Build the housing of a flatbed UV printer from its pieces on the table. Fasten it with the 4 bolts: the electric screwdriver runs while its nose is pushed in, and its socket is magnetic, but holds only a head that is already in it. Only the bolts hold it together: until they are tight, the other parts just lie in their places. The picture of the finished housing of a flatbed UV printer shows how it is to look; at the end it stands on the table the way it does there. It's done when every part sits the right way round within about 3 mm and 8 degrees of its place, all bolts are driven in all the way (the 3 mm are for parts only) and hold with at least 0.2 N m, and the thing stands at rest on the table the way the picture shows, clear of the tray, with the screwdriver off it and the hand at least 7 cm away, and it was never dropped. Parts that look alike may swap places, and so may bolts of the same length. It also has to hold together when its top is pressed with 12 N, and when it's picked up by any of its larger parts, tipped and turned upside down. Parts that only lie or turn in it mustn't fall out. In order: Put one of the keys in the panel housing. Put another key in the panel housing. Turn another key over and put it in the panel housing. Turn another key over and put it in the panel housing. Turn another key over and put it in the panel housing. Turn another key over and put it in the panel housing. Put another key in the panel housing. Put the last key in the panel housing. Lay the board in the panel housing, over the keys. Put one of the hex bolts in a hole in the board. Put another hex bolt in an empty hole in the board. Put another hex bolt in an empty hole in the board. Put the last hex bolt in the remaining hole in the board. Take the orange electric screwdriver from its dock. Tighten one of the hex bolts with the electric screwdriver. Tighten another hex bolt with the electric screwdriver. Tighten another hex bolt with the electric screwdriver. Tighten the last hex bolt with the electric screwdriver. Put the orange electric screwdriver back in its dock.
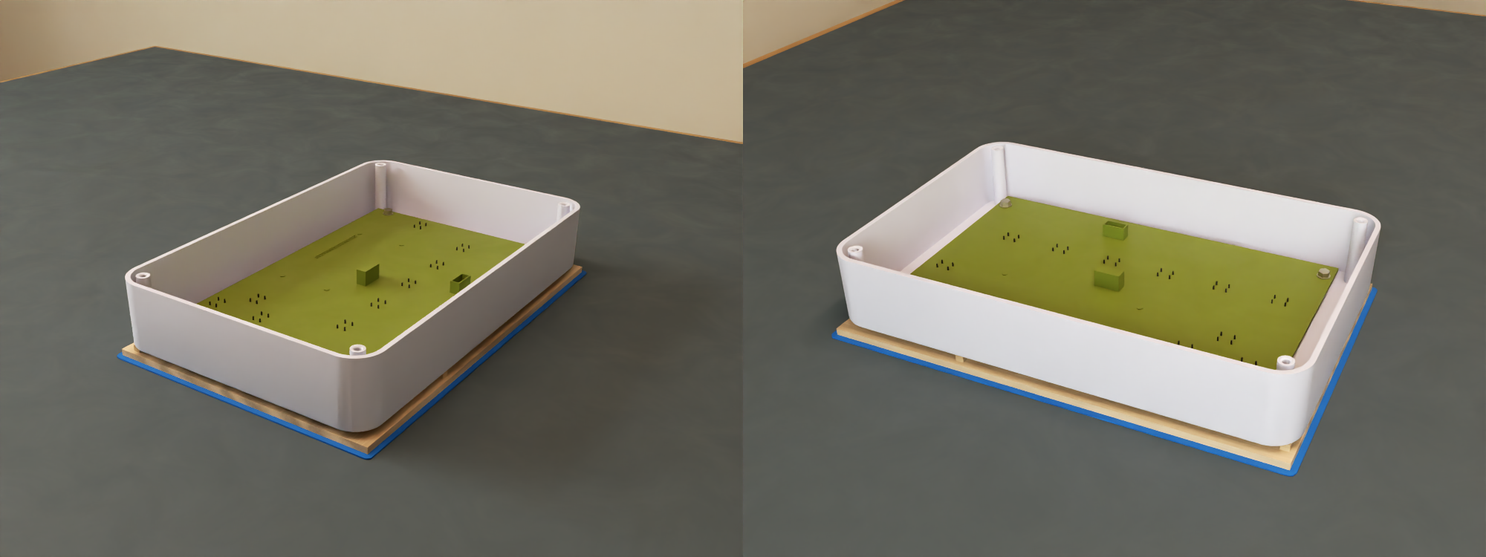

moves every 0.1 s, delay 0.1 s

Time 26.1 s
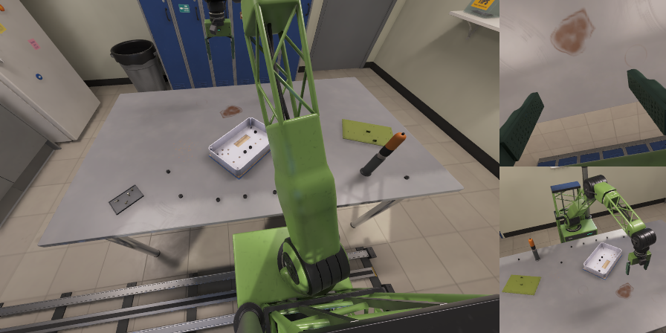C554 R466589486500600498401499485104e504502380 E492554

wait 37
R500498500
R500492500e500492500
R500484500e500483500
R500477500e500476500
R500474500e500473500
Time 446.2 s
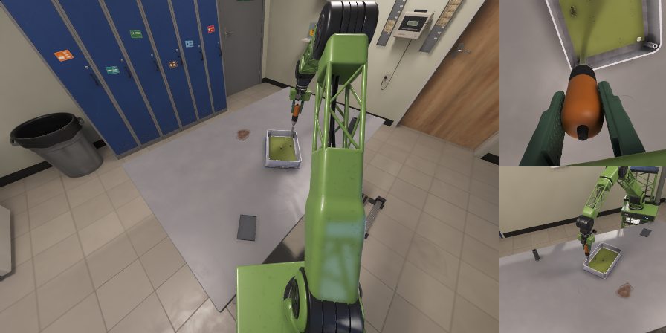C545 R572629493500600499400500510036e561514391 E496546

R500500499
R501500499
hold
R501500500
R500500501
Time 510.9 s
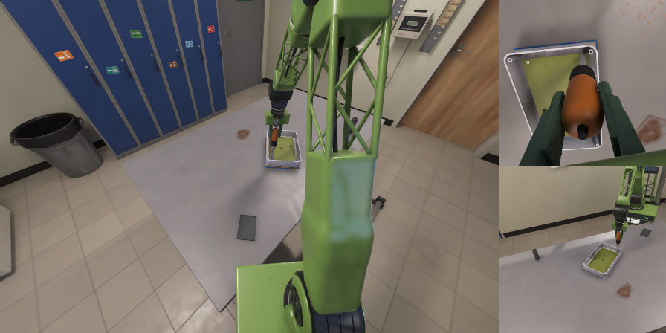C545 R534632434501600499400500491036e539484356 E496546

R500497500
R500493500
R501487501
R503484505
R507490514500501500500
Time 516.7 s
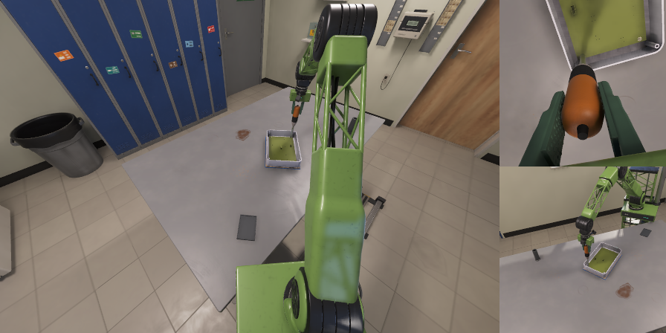C545 R573631493499600499400499509036e561516392 E496546

hold
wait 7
R501501500
R501502500
R500504500
R500505500
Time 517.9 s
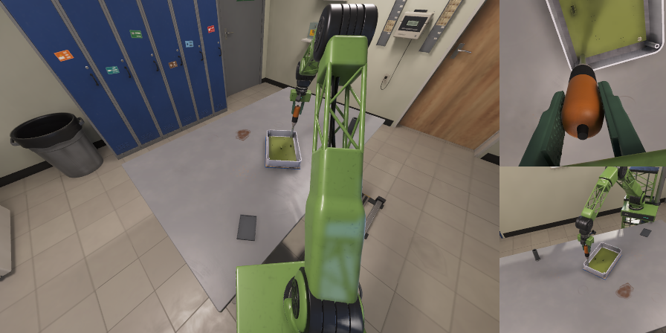C545 R573631493499600499400499509036e562516392 E496546

hold
R500503500
hold
hold
hold
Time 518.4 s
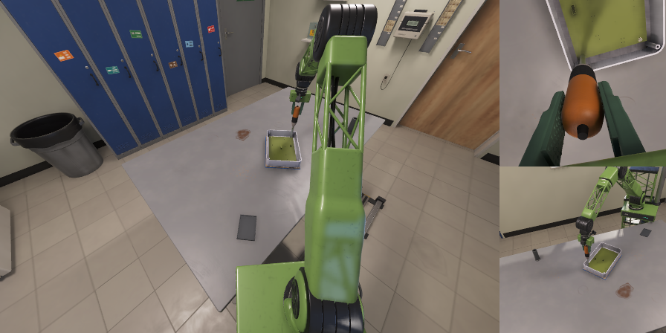C545 R573632493499600499400499509036e561516392 E496546

hold
hold
hold
hold
hold
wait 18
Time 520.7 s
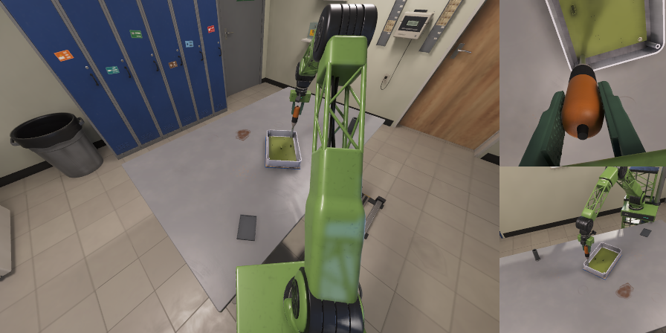C545 R573632493499600499400499509036e561516392 E496546

hold
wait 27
R500501500
R500498500
R500495499
R500494500
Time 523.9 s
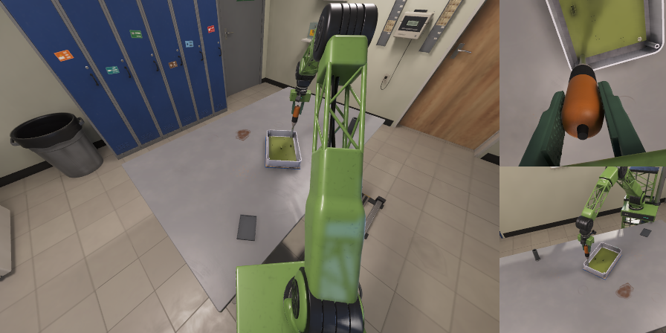C545 R573631493499600499400499509036e561515392 E496546

R500490500
R500482500
R500475499
R500464499
R501456500
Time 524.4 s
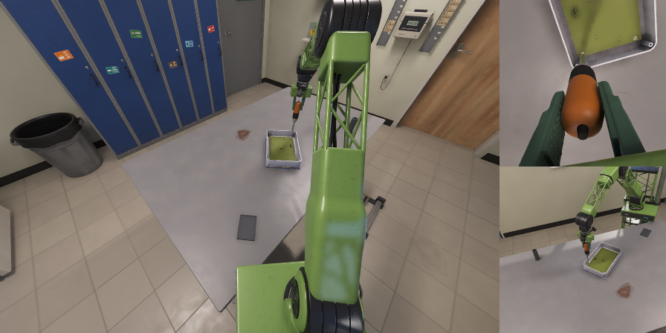C545 R573623493499600499400499509036e561513389 E496546

R500453500
R500459500
R499472500
R500484501
R500494501
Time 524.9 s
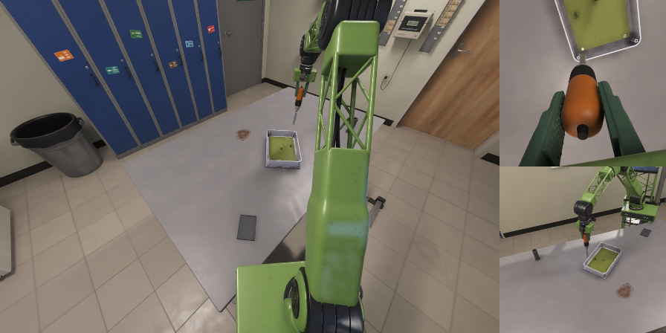C545 R573603493499600499400499509036e560507384 E496546

hold
hold
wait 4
B504496495
B511487485
B521476473
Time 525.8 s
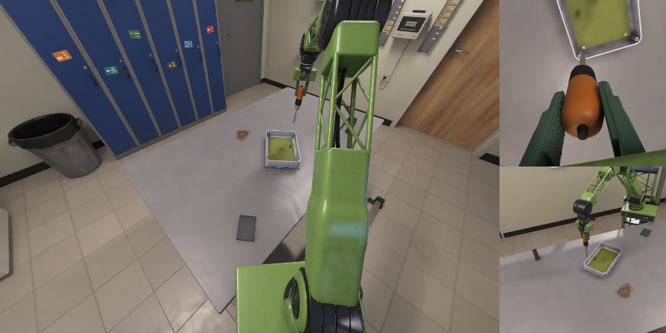C545 R573602493500600499400500509036e560507383 E496546

B530467462
B537460455
B543457450
B546458448
R499499500 B545461449
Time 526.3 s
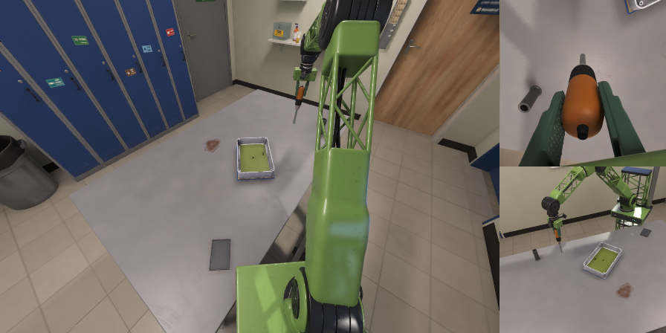C545 R573603493499600499400499509036e556507381 E496546

B541466454
B535474462
B527482473
R498498499500500499500 B515490485
hold
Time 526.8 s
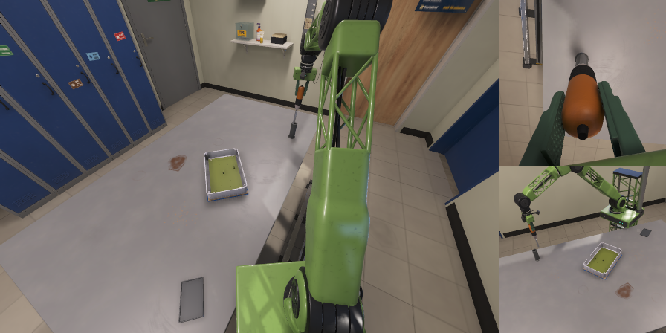C545 R573603493499600498400499509036e559507382 E496546

hold
hold
hold
hold
hold
hold
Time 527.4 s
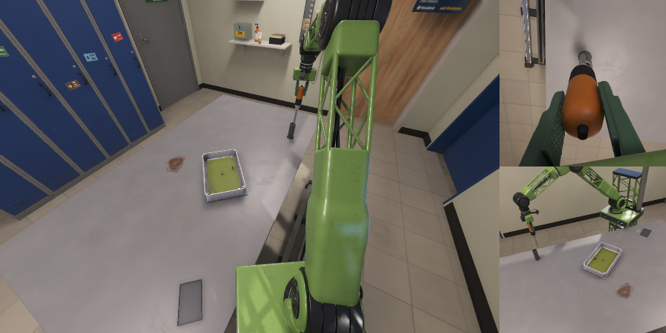C545 R573603493500600499400500509036e560507383 E496546

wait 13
R501501505
R503504514
R504504521
R503500522
R501497516
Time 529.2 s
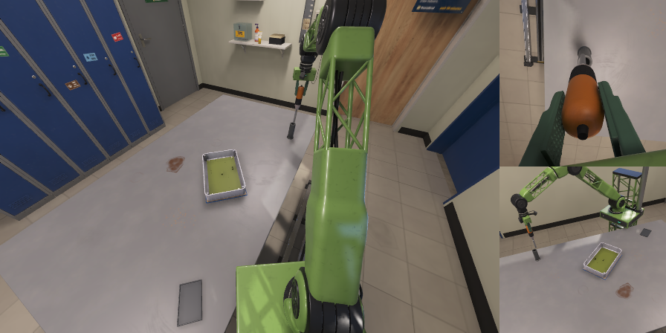C545 R574604498500600498400500509036e561511388 E496546

R500497507
hold
hold
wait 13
R500499500
R500500500
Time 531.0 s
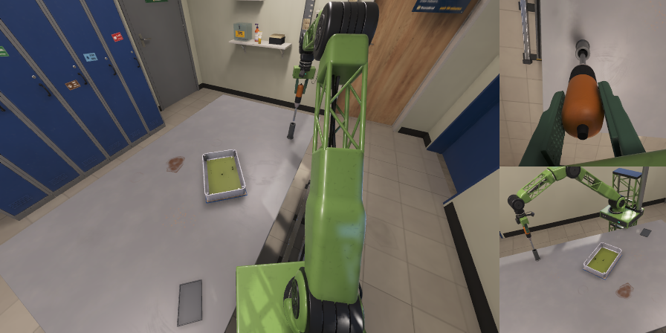C545 R574603502500600499400500509036e561515391 E496546

R500503500
R500506500
R500507499
R500507499
R500508499
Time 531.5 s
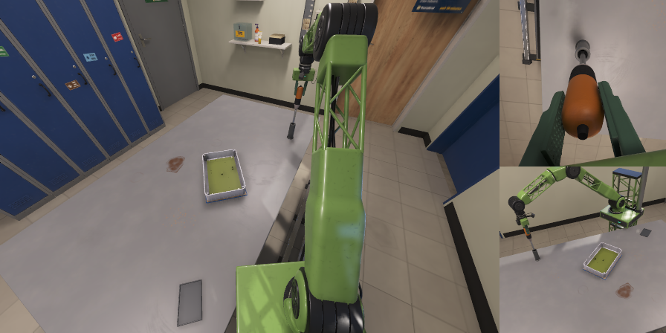C545 R574606502500600499400500509036e561515391 E496546

R499511501
R499516501
R500523501
R501528500
R500530500
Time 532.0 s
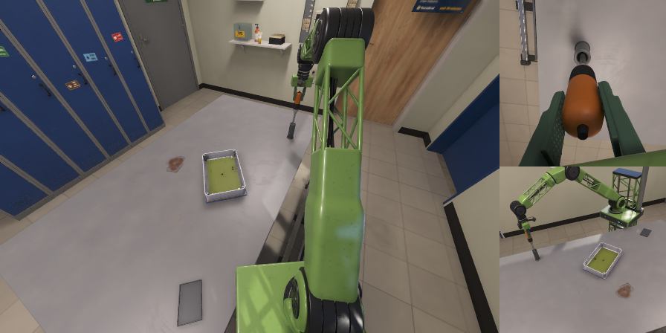C545 R574616503500600499400500509036e561517393 E496546

R499528499
R500525499
R500519499
R500512499
R500507500
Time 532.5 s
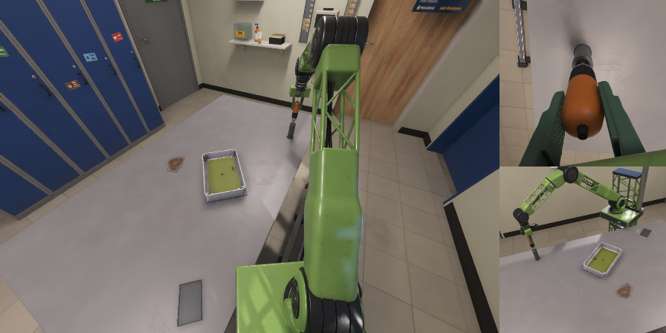C545 R574629502500600499400500509036e562522397 E496546

R500506500
R501506500
R501506500
R501506500
R500506500
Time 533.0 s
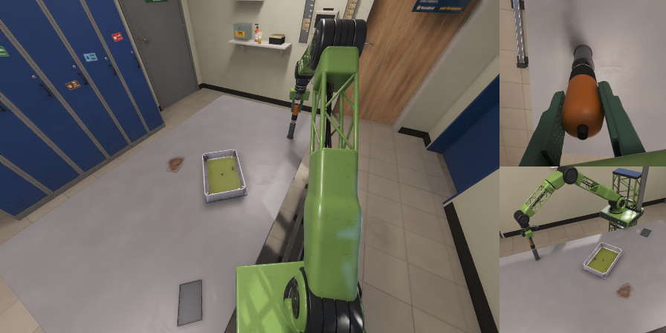C545 R574634502500600498400500509036e562523398 E496546

R500503500
R500501500
R500500500
R500500500
hold
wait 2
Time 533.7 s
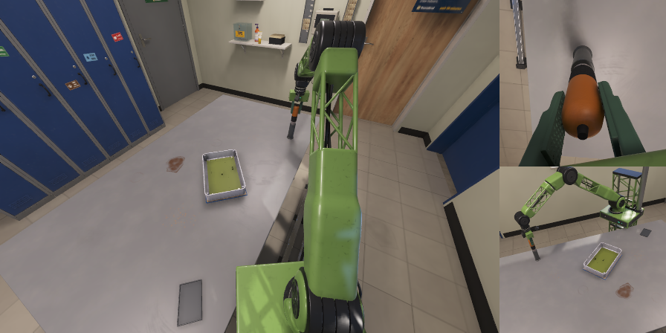C545 R574635502500600498400500509036e562524399 E496546

hold
hold
R501500500501500499516
hold
R500500500500500500500
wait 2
R500498500
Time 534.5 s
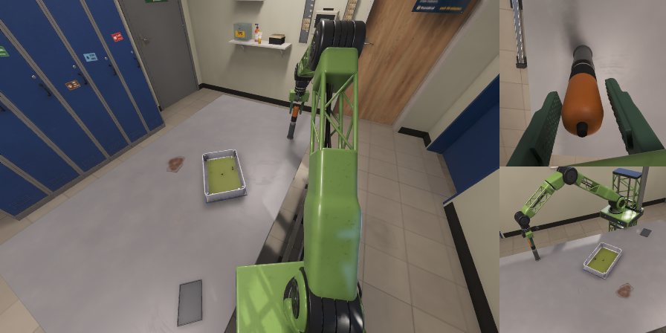C545 R574635502500600499400500509052e562524399 E496546

R500495500
R501487500
R501479500
R500471500
R499468500
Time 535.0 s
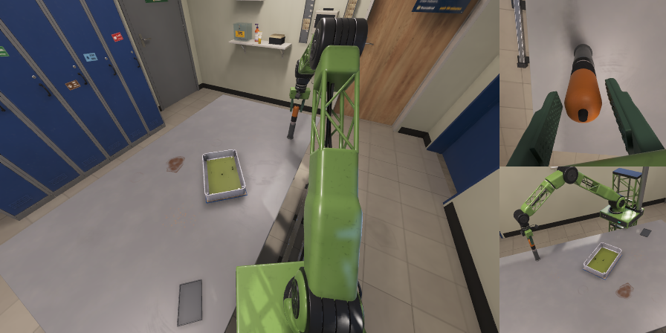C545 R574630502500600499400500509052e562522397 E496546

R499466500
R499466499
R499469499
R500474499
R500483500
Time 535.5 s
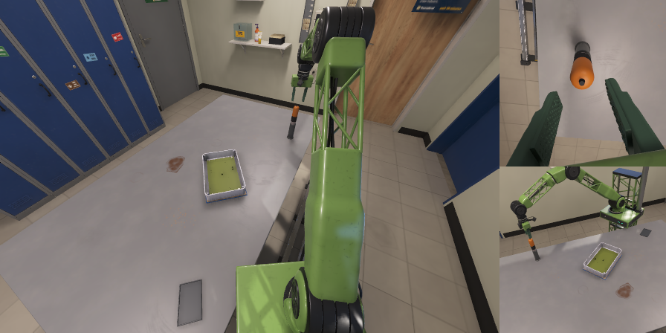C545 R574613502500600499400500509052e561517393 E496546

R500491500
hold
hold
hold
hold
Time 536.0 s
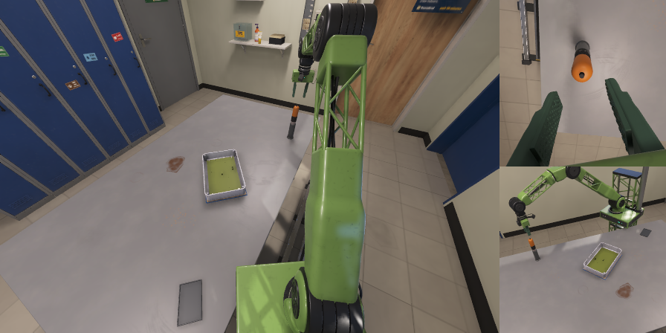C545 R574608502500600499400500509052e561515392 E496546

hold
hold
hold
hold
hold
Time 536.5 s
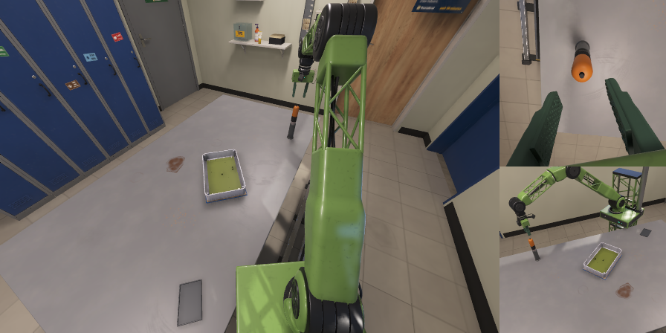C545 R574608502500600499400500509052e561515392 E496546

done
